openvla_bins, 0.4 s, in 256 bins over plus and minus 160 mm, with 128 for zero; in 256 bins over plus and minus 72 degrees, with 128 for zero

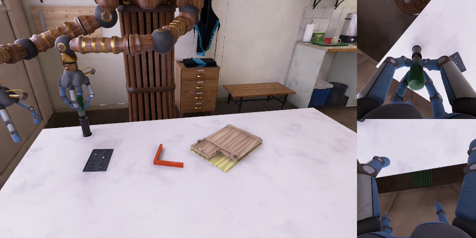R -694 39 877, -1 88 48, -69 34 -64, 180, tips 0 -100 179, 146 0 157, 0 100 179, -146 0 158. L -488 -69 1058, -1 88 48, 98 -8 17, 30, tips 0 25 178, 25 0 178, 0 -24 178, -24 0 178. Base. Camera 629, 1 -88 -48

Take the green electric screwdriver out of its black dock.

159 134 133 129 86 105 202 128 134 128 128 128 128 128 117 128 128 128 128 130 92 108 128 128 128 19 128 128 128 128 128 128 128 128 128 128 128 128 128 128 128
